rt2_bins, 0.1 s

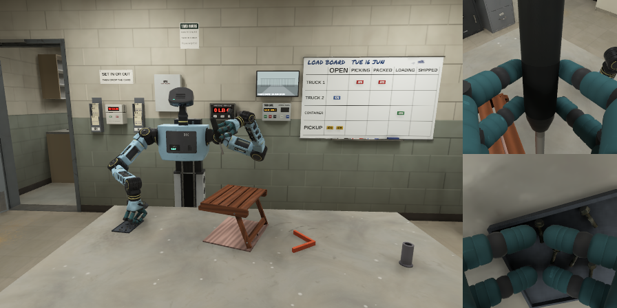R 485 -165 -3, 0 0 -100, 91 -40 0, 4, tips 19 -10 109, 19 10 109, -19 10 109, -19 -10 109. L 443 272 479, 67 -66 -34, -71 -71 0, 23, tips 19 20 130, 19 -19 130, -19 -19 130, -19 20 130. Base. Camera 1825 425 625, -98 -6 -18, -6 100 0

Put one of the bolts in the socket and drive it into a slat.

0 128 128 128 128 128 127 246 128 128 128 128 128 128 128 128 128 128 128 128 128 128 128 128 128 128 236 128 128 128 128 128 128 128 128 128 128 128 128 128 128 128
